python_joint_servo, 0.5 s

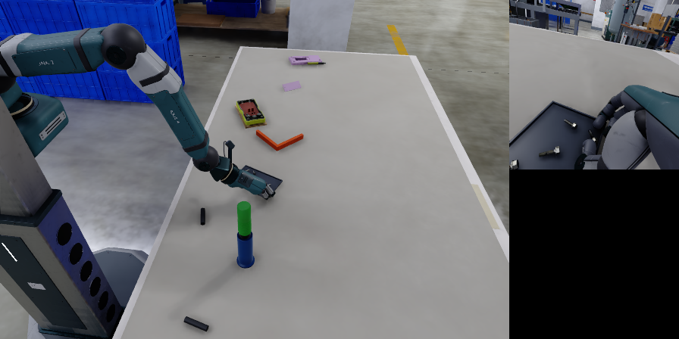R joints 84 74 86 -28 42, 167 -645 760, 43 -24 -87, -43 -90 3, 11, tips 18 29 106, 17 65 108, 6 43 74. Torso joints 710. Base. Camera -616 -725 1551, 74 10 -66, 13 -99 0
arm.servo_j([1.459, 1.293, 1.502, -0.481, 0.725])
arm.gripper.move(0.011)
arm.move_thumb(0.018, 0.029, 0.106)
arm.move_index(0.017, 0.065, 0.108)
arm.move_middle(0.006, 0.043, 0.074)
torso.move(0.710)
base.move(0.000, 0.000, 0.000)

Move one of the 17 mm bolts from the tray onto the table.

arm.servo_j([1.459, 1.296, 1.500, -0.481, 0.725])
arm.gripper.move(0.002)
arm.move_thumb(0.017, 0.034, 0.106)
arm.move_index(0.018, 0.057, 0.108)
